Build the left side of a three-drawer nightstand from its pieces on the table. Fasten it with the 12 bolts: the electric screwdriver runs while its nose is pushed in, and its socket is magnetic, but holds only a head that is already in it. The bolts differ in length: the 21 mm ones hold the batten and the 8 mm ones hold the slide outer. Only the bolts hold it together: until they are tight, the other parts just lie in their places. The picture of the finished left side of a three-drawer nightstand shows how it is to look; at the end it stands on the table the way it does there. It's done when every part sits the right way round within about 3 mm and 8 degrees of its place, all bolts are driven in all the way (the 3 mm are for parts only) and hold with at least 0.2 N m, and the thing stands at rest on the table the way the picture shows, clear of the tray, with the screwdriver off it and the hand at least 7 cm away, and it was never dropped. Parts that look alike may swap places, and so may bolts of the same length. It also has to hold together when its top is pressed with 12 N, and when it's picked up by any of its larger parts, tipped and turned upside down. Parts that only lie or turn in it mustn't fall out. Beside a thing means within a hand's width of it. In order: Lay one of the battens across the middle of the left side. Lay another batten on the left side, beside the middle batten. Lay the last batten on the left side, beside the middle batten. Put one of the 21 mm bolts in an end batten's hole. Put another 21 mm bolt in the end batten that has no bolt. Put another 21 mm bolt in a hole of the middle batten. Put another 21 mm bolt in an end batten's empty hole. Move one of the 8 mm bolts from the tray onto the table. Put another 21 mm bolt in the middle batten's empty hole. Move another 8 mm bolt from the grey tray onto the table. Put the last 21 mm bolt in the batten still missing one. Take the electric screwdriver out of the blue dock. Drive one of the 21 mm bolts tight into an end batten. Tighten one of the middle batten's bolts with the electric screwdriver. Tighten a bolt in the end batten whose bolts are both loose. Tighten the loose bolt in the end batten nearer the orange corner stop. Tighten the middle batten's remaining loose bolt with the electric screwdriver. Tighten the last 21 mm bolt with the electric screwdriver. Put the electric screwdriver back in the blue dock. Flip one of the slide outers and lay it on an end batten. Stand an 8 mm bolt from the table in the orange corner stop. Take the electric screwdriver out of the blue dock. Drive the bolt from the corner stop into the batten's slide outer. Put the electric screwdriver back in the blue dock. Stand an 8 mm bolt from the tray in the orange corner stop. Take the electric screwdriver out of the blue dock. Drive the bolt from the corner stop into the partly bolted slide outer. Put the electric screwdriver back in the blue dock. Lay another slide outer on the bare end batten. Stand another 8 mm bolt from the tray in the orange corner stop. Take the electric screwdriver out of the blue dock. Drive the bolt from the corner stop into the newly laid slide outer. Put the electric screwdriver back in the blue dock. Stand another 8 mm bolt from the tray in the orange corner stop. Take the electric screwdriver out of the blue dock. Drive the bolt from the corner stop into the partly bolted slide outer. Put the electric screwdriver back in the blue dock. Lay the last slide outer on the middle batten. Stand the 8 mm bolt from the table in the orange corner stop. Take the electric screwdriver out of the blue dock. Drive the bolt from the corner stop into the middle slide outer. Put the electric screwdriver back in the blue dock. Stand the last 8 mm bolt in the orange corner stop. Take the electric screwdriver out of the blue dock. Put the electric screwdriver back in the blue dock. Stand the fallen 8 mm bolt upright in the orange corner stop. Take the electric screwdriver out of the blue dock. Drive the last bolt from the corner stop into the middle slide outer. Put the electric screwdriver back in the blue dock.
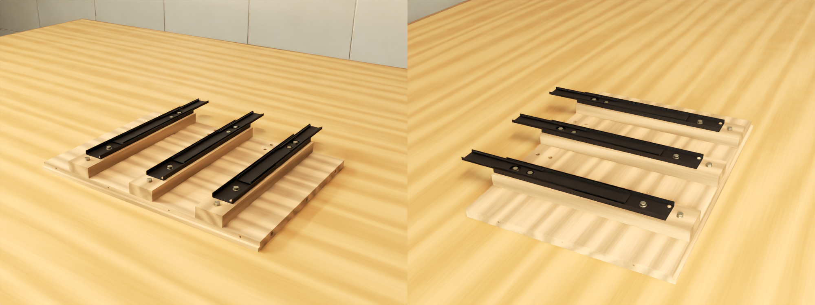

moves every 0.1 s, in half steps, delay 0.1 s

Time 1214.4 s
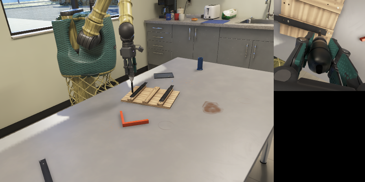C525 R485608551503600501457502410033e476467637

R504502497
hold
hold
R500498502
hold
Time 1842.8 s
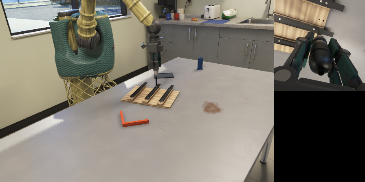C525 R523609574503600502543497590033e441464591

R500500502
R500502502
R498502500
R498502500
hold
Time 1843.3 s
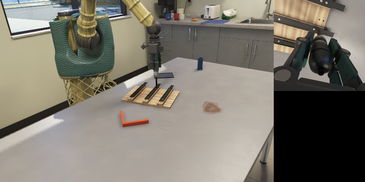C525 R523610574503600502543497590033e442464591

hold
R500500500
R500502500
R500502500
hold
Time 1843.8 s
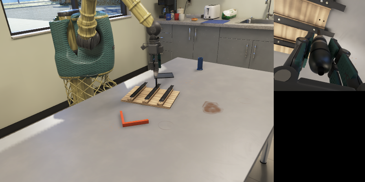C525 R523611574503600502543497590033e443464591

hold
R500500502
hold
R500498500
hold
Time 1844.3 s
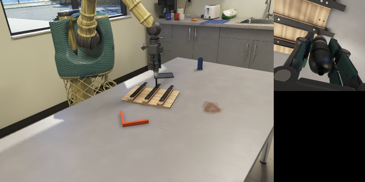C525 R523611574503600502543497590033e443464591

hold
hold
R500498502
hold
hold
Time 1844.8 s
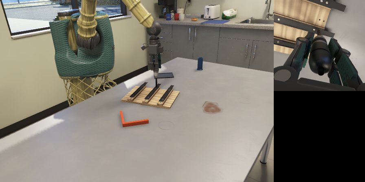C525 R523611574503600502543497590033e443464591

hold
hold
hold
hold
hold
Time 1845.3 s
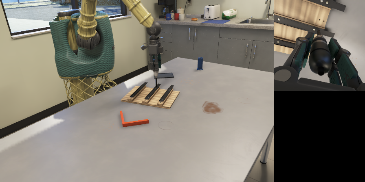C525 R523611574503600502543497590033e443464591

hold
hold
hold
hold
R500500500
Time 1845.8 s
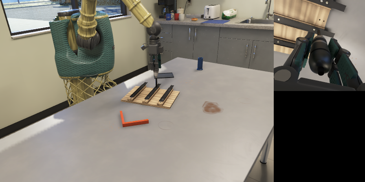C525 R523611574503600502543497590033e443464591

R500502500
hold
R500504502
R500506502
hold
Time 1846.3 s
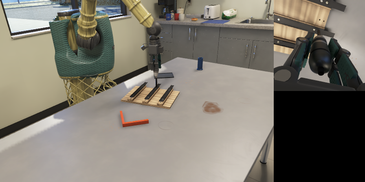C525 R523611574503600502543497590033e443464591

R498506502
hold
R498504502
hold
R498504500
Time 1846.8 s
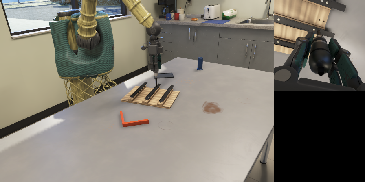C525 R523612574503600501543498590033e443464592

hold
R500504500
R502504500
hold
R502506500
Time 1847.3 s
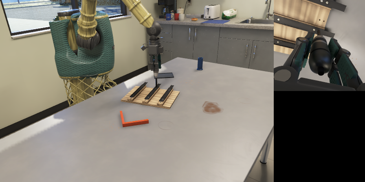C525 R523612574503600502543497590033e443464591

R500506502
R500506502
R500506502
R500506502
hold
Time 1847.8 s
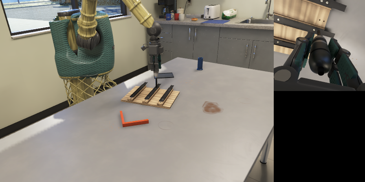C525 R523612574503600501543498590033e444464591

hold
hold
hold
hold
R500504500
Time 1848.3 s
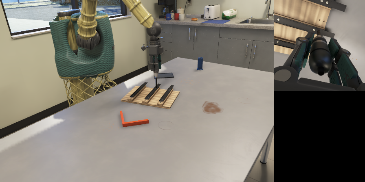C525 R523612574503600501543498590033e444464591

hold
hold
hold
R500504502
hold
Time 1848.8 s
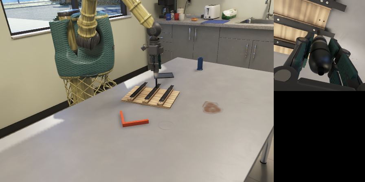C525 R523612574503600501543498590033e444465591

hold
hold
R500506502
hold
hold
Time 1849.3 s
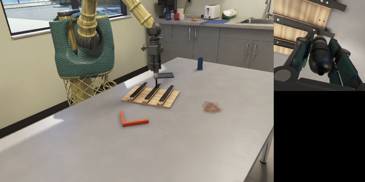C525 R523613574503600501543498590033e445465592

hold
hold
R500500502500500500500
R500498502
hold
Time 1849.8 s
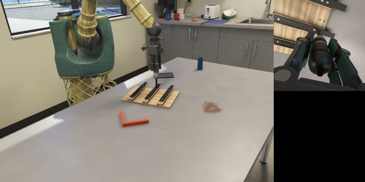C525 R523612574503600501543498590033e444464592

hold
hold
hold
hold
hold
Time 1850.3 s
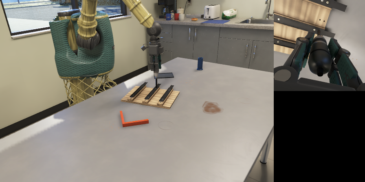C525 R523612574503600501543498590033e444464592

hold
hold
hold
hold
R500504502502496500500
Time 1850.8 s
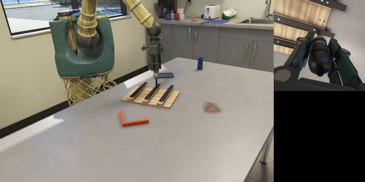C525 R523612574503600501543498590033e444464592

R500508502502494500500
R500506500
R500500500502498500500
R500496502
R498494502
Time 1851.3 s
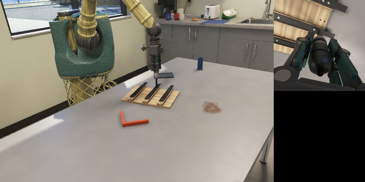C525 R523612574503600501540498592033e444465591

R498492502
R498488502
R498488502
hold
hold
